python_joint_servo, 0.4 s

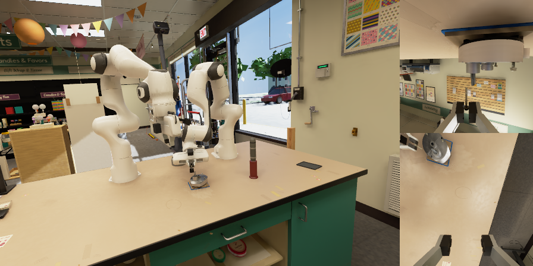R joints 6 -7 15 133 4 53 -79, 521 -181 1049, 0 4 -100, 99 12 0, 42. L joints 56 19 12 150 -127 67 -12, 337 -26 859, 90 -30 -32, 32 95 0, 6. Camera 1318 -375 1227, -91 38 -18, 40 91 -7
right.servo_j([0.102, -0.117, 0.255, 2.323, 0.076, 0.919, -1.384])
right.gripper.move(0.042)
left.servo_j([0.979, 0.334, 0.210, 2.612, -2.218, 1.165, -0.213])
left.gripper.move(0.006)

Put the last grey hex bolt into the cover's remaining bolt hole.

right.servo_j([0.101, -0.117, 0.257, 2.323, 0.068, 0.919, -1.374])
left.servo_j([0.980, 0.411, 0.205, 2.586, -2.252, 1.197, -0.175])
left.gripper.move(0.000)
